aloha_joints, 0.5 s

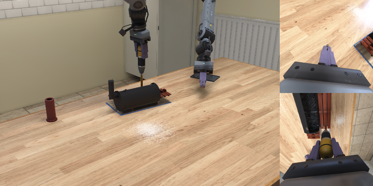R joints 65 53 -114 121 -49 -31 57, 266 -206 222, 0 12 -99, -100 0 0, 36. L joints 33 20 -93 60 4 -6 -129, 471 11 73, 48 -55 -69, -76 -65 -1, 2. Torso joints 665. Base. Camera 1435 -1183 647, -71 59 -38, 64 77 -1
[0.579, 0.349, -1.626, 1.041, 0.063, -0.109, -2.248, 0.02, 1.128, 0.923, -1.994, 2.111, -0.862, -0.545, 0.990, 0.38, 0.665, 0.000, 0.000, 0.000]

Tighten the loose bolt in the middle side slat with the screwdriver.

[0.579, 0.348, -1.626, 1.040, 0.063, -0.108, -2.248, 0.00, 1.121, 0.921, -1.994, 2.101, -0.854, -0.546, 0.980, 0.00, 0.665, 0.000, 0.000, 0.000]
